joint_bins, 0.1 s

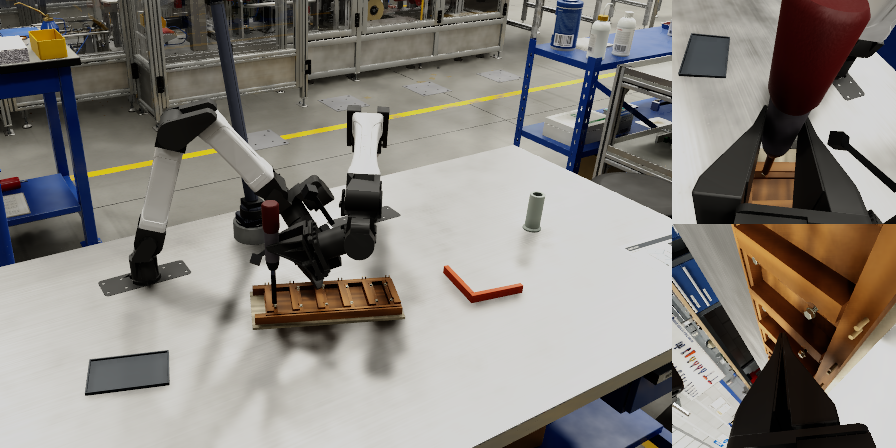R joints 67 16 124 2 134 -38, 333 -5 45, 81 14 -58, -59 7 -81, 0. L joints 35 38 75 53 23 106, 341 -113 181, -45 -81 -38, -87 49 -1, 29. Camera 1417 -640 873, -75 47 -48, 52 85 2

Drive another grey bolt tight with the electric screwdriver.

128 128 128 128 128 128 2 128 128 129 126 127 128 65
